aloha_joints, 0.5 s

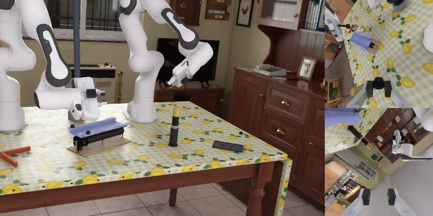R joints 0 11 22 144 108 77 -112, 448 -13 240, 0 100 0, -71 0 71, 30. L joints -32 -35 -5 166 35 83 -5, 301 390 264, -1 -74 -67, -71 48 -52, 19. Camera 2086 -572 699, -85 44 -27, 44 89 9
[-0.557, -0.610, -0.079, 2.890, 0.615, 1.447, -0.094, 0.24, 0.000, 0.193, 0.380, 2.506, 1.883, 1.347, -1.952, 0.38]

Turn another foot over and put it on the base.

[-0.315, -0.519, 0.024, 2.897, 1.035, 1.412, -0.053, 0.00, 0.001, 0.193, 0.380, 2.507, 1.883, 1.346, -1.951, 0.38]
